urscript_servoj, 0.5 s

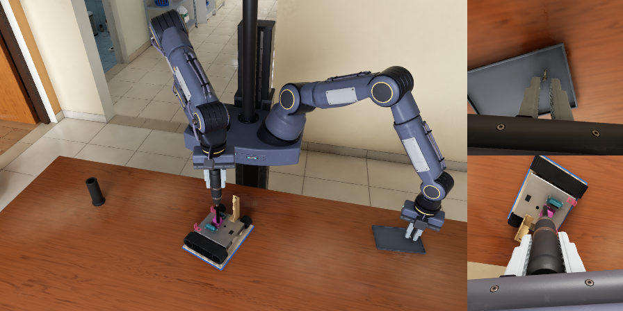R joints -32 42 -1 84 -18 66 25, 472 12 249, 0 0 -100, 26 -97 0, 32. L joints 47 47 -16 76 2 41 -73, 336 625 25, 0 0 -100, 26 97 0, 12. Torso joints 536. Base. Camera 1143 244 915, -76 -20 -62, -24 97 -1
servoj([-0.5599, 0.7412, -0.0205, 1.4619, -0.3134, 1.1450, 0.4416]) # right
rq_move(182) # right
servoj([0.8232, 0.8120, -0.2867, 1.3325, 0.0326, 0.7176, -1.2781]) # left
rq_move(227) # left
set_torso([0.536])
set_base([0.000, 0.000, 0.0000])

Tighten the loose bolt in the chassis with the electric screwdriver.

servoj([-0.5555, 0.7533, -0.0229, 1.4754, -0.3163, 1.1179, 0.4438]) # right
rq_move(255) # right
servoj([0.8176, 0.7944, -0.2889, 1.3395, 0.0292, 0.7297, -1.2760]) # left
set_base([0.000, 0.000, 0.0001])
